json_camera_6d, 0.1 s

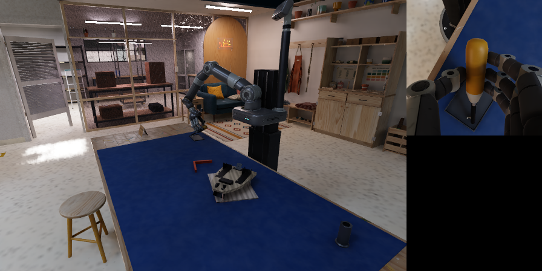R -14 -63 1972, 45 89 -5, -59 26 -76, 28, tips 0 -24 174, 30 27 179, 0 27 178, -30 28 178. Base. Camera 690, -2 -94 -33
{"arm": {"position": [-0.014, -0.063, 1.972], "rotation": [0.669, -0.372, -0.643, -0.591, 0.258, -0.764], "gripper": 0.028, "thumb": [0.000, -0.024, 0.174], "index": [0.030, 0.027, 0.179], "middle": [0.000, 0.027, 0.178], "ring": [-0.030, 0.028, 0.178]}, "base": [0.000, 0.000, 0.000]}

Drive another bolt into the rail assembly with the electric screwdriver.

{"arm": {"position": [-0.015, -0.067, 1.970], "rotation": [0.670, -0.371, -0.643, -0.591, 0.258, -0.764], "gripper": 0.014, "thumb": [0.000, -0.001, 0.164], "index": [0.030, 0.014, 0.175], "middle": [0.000, 0.015, 0.175], "ring": [-0.030, 0.013, 0.173]}, "base": [0.000, 0.000, 0.000]}
